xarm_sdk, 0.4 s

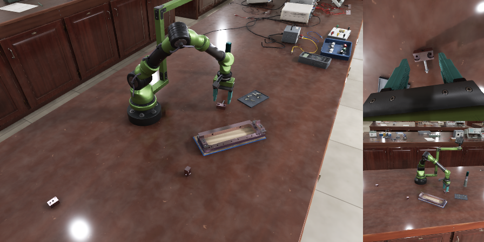R 303 254 813, -1 0 -100, -98 -18 0, 62. Camera 727 -774 1572, -42 65 -63, 85 53 -2
arm.set_servo_cartesian([302.8, 253.5, 813.4, 179.7, 0.1, -79.8])
arm.set_gripper_position(561)

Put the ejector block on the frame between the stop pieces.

arm.set_servo_cartesian([302.9, 253.5, 804.3, 179.7, 0.1, -79.8])
